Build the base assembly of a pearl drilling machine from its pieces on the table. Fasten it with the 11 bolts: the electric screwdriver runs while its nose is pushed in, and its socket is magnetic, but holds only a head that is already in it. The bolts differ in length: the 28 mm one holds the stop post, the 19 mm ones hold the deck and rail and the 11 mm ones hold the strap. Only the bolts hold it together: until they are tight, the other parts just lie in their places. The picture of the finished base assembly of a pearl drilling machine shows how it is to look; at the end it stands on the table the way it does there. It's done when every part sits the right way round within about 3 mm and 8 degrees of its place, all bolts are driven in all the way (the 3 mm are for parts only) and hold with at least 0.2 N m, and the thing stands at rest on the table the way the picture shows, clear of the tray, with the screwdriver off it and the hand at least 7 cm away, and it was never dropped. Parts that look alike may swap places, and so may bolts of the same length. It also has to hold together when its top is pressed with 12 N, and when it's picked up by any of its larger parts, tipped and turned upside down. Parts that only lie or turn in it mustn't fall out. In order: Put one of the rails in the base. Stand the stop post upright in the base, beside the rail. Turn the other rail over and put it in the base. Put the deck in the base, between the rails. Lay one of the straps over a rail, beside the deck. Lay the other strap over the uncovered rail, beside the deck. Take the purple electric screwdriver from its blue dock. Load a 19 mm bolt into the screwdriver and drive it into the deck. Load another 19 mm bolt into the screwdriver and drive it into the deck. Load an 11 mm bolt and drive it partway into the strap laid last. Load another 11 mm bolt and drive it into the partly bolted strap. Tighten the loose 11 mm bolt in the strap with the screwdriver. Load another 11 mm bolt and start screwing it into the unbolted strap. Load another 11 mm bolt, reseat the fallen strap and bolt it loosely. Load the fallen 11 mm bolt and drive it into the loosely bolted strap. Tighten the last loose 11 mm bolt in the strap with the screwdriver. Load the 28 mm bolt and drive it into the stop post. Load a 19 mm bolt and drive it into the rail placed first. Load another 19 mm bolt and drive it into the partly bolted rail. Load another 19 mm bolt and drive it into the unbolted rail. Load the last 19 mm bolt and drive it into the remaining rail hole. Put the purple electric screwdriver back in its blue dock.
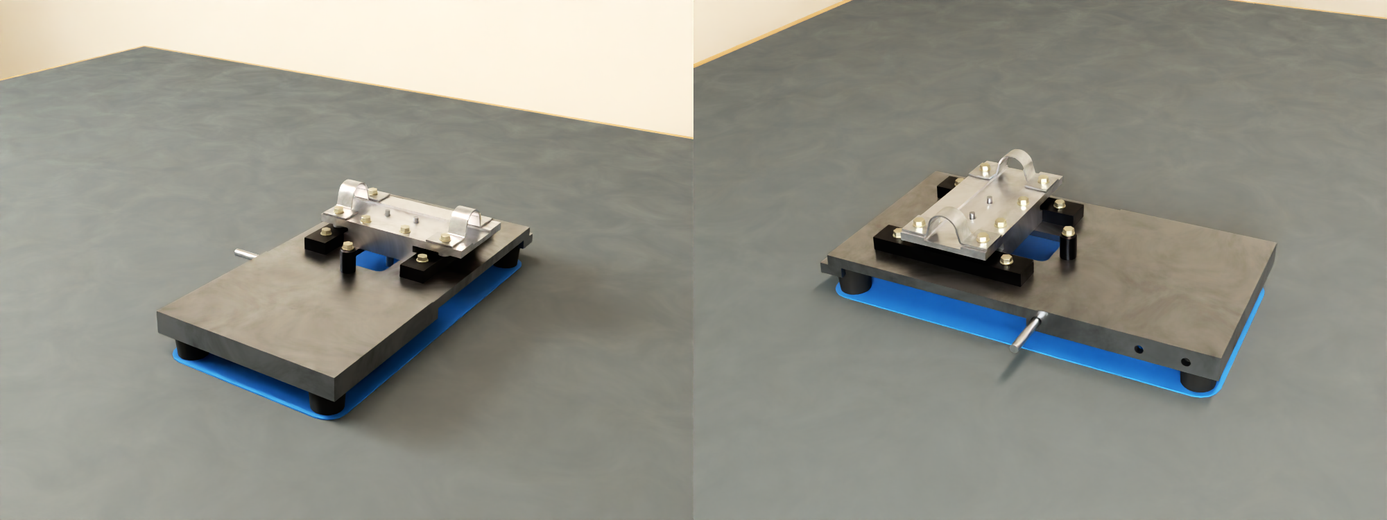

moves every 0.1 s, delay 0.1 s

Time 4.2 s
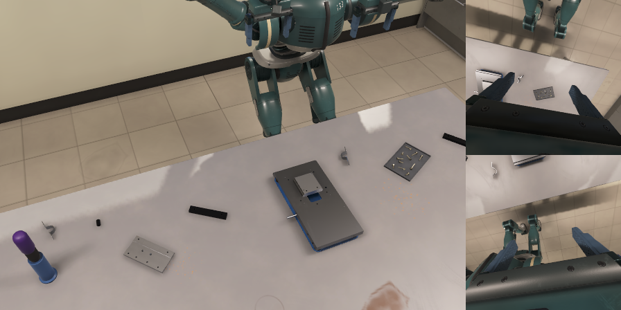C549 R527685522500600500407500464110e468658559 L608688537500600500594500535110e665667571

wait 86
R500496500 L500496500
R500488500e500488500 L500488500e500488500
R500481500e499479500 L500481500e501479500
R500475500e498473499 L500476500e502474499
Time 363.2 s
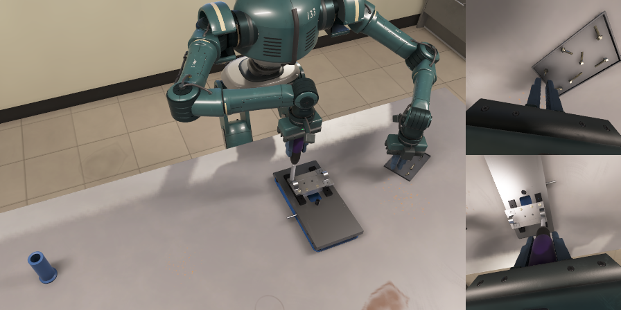C549 R545730449501600500407500464035e471682449 L634771467499600500600501493011e658714539

hold
hold
hold
hold
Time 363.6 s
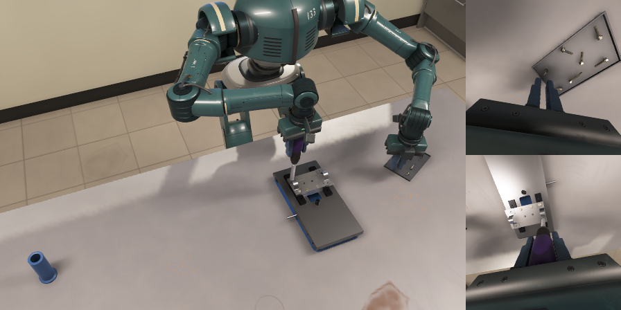C549 R545730449501600500407500464035e471682449 L634771467499600500600501493011e658714539

hold
hold
hold
hold
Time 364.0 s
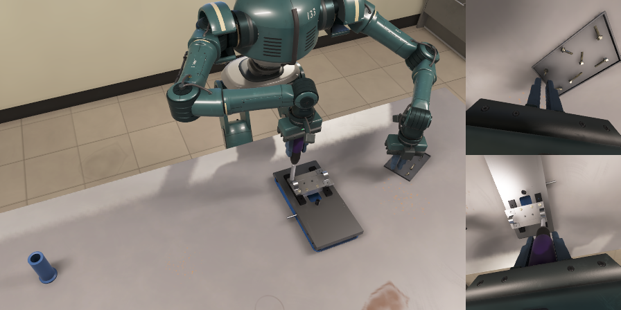C549 R545730449501600500407500464035e471682449 L634771467499600500600501493011e658714539

hold
hold
L500501501
L501502503
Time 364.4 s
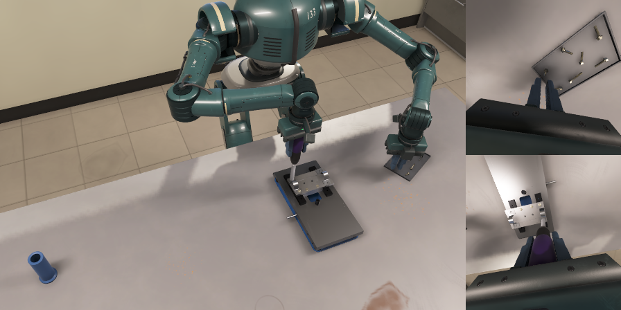C549 R545730449501600500407500464035e471682449 L634771467499600500600501493011e658714539

L501503505
L500504504
L500505502
R499507500 L500506500
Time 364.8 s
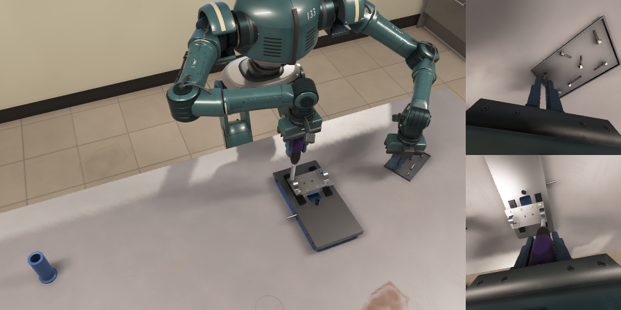C549 R545730449501600500407500464035e471682449 L634772469499600500600500493011e659714540

L501506499
L500506499
L500506499
L500506499
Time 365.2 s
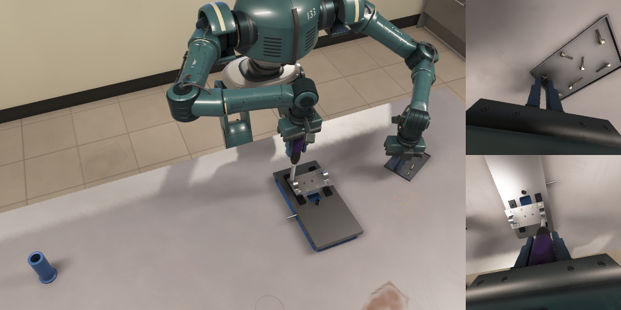C549 R545730449501600500407500464035e471682449 L634774469499600500600501493011e658715540

L500500500
hold
hold
hold
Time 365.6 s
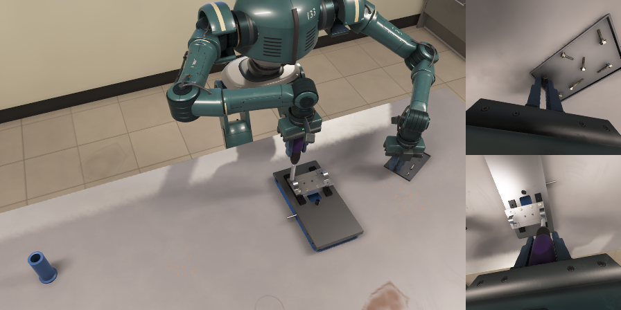C549 R545730449501600500407500464035e471682449 L634775469499600500600501493011e658715540

hold
L500501499
hold
L500500499500500500497
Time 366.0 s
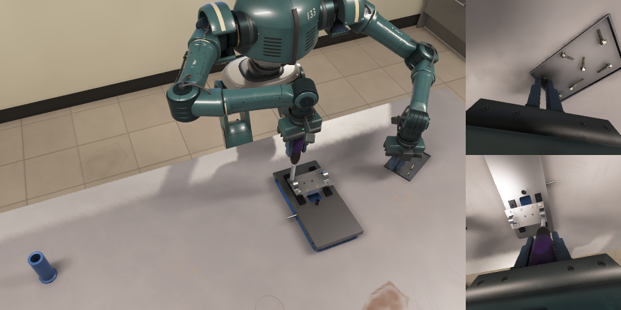C549 R545730449501600500407500464035e471682449 L634775469499600500600501493011e658715540

hold
hold
R499506500 L501501501
L503501503
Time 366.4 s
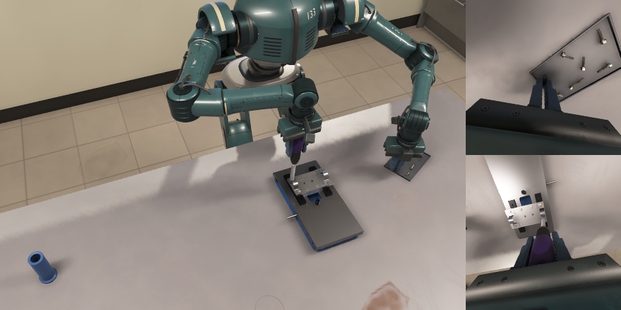C549 R545730449501600500407500464035e471682449 L634775469499600500600501493006e658715540

L504500504
L504500504
L504500503
L504501503
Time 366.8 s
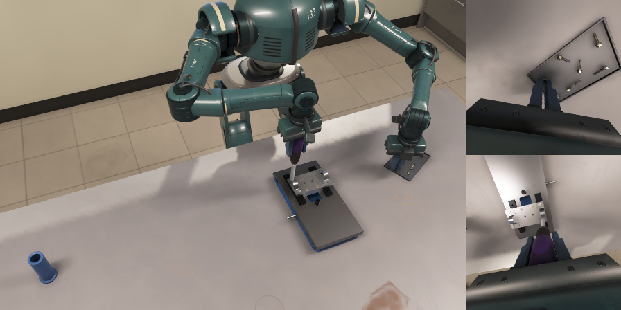C549 R545730449501600500407500464035e470682449 L636775471499600500600501493006e659714542

L502502502
L500504500
L500504499
hold
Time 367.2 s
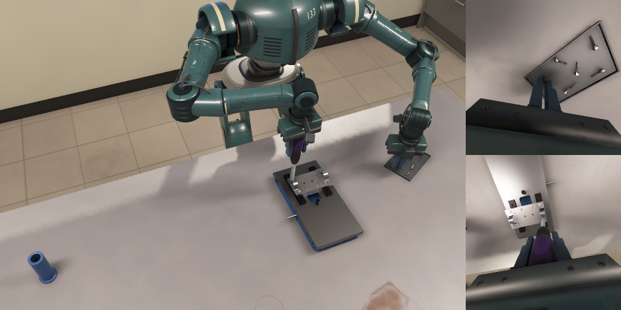C549 R545730449501600500407501464035e470682449 L637775472499600499600501493006e659714543

L500501499500500500494
hold
hold
hold
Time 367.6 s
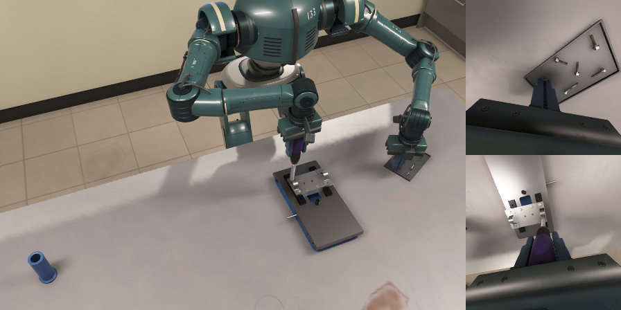C549 R545730449501600500407501464035e470682449 L637776471500600500600500493003e659714543

hold
hold
hold
hold
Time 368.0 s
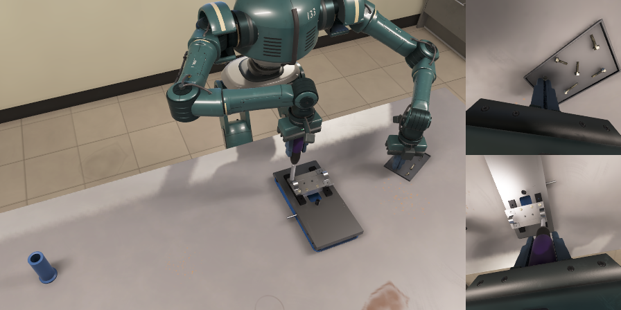C549 R545730449501600500407501464035e470682449 L637776471500600500600500493003e659715543

L500501500
hold
hold
hold
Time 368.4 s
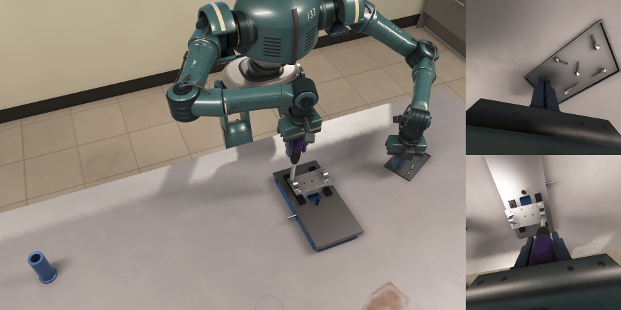C549 R545730449501600500407501464035e470682449 L637776471499600499600500493003e659714543

hold
hold
hold
hold
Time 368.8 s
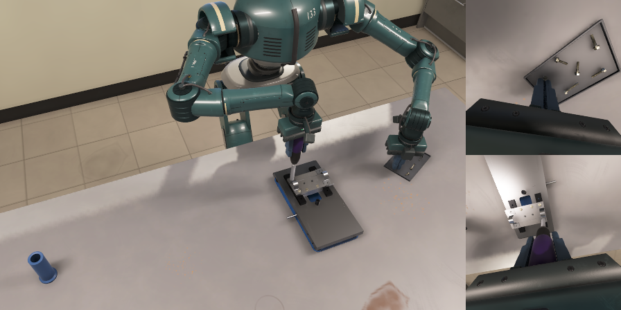C549 R545730449501600500407501464035e470682449 L637776471499600499600501493003e659715543

hold
hold
hold
hold
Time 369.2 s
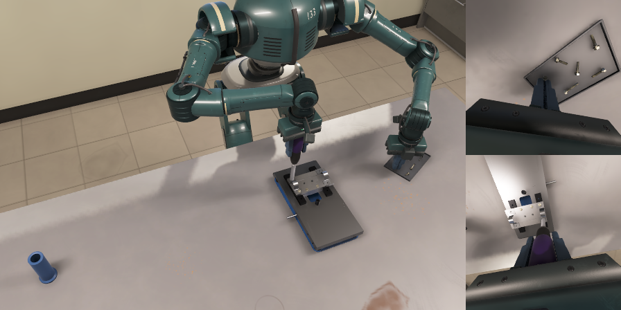C549 R545730449501600500407501464035e470682449 L637776471499600499600501493003e659714543

hold
hold
hold
hold
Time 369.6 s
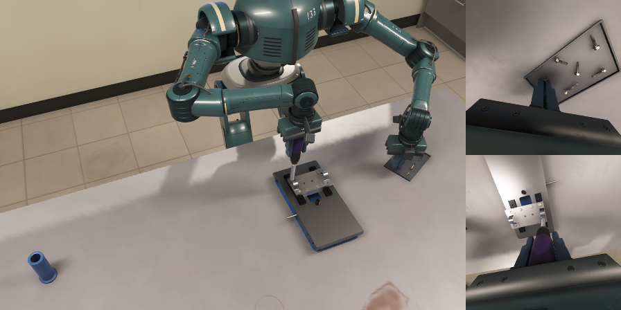C549 R545730449501600500407501464035e470682449 L637776471499600499600501493003e659714543

hold
hold
hold
hold
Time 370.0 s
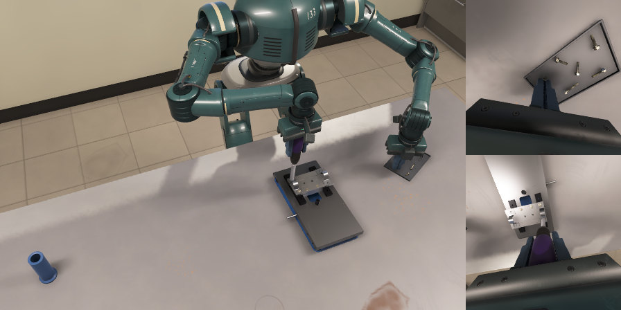C549 R545730449501600500407501464035e470682449 L637776471499600499600501493003e659714543

hold
hold
hold
hold
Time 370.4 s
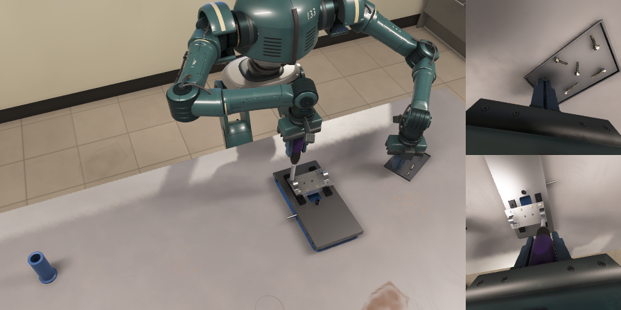C549 R545730449501600500407501464035e470682449 L637776471499600499600501493003e659714543

hold
hold
hold
hold
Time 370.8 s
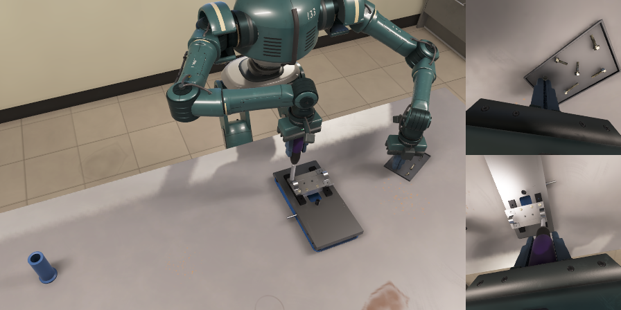C549 R545730449501600500407501464035e470682449 L637776471499600499600501493003e659714543

hold
hold
hold
hold
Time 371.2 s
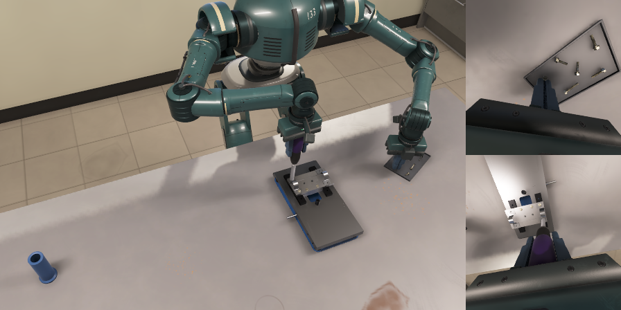C549 R545730449501600500407501464035e470682449 L637776471499600499600501493003e659714543

hold
hold
hold
hold
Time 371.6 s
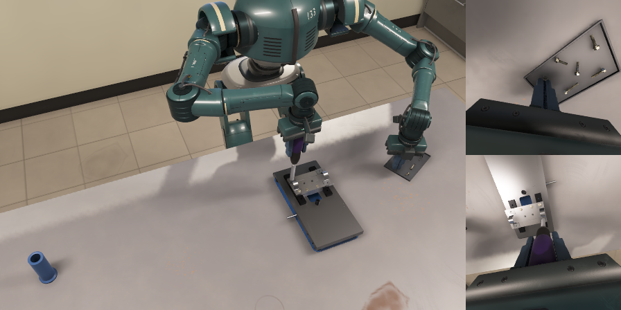C549 R545730449501600500407501464035e470682449 L637776471499600499600501493003e659714543

hold
hold
hold
hold
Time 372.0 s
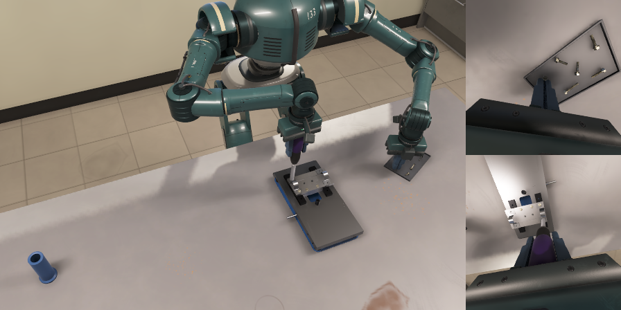C549 R545730449501600500407501464035e470682449 L637776471499600499600501493003e659714543

hold
hold
hold
hold
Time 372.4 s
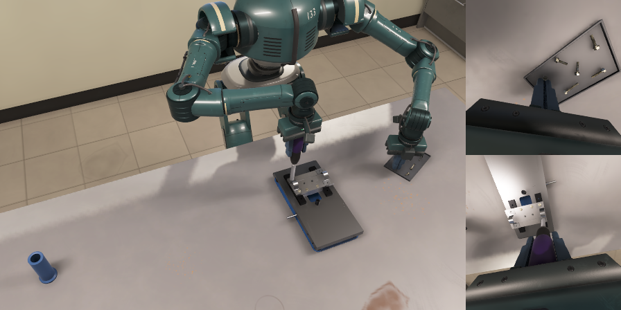C549 R545730449501600500407501464035e470682449 L637776471499600499600501493003e659714543

hold
hold
hold
hold
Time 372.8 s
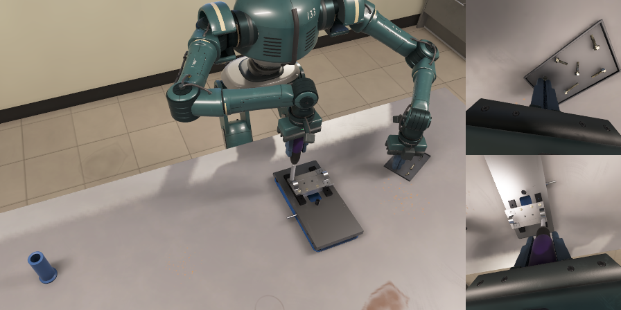C549 R545730449501600500407501464035e470682449 L637776471499600499600501493003e659714543

hold
hold
hold
hold
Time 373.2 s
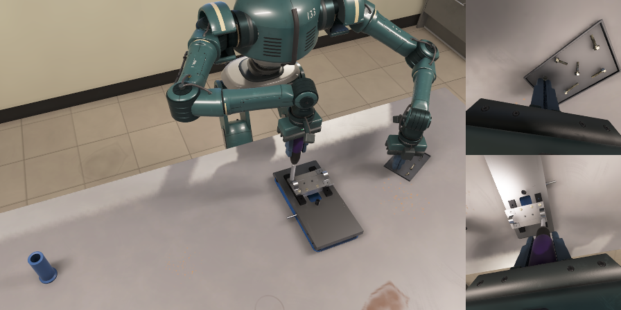C549 R545730449501600500407501464035e470682449 L637776471499600499600501493003e659714543

hold
hold
hold
hold
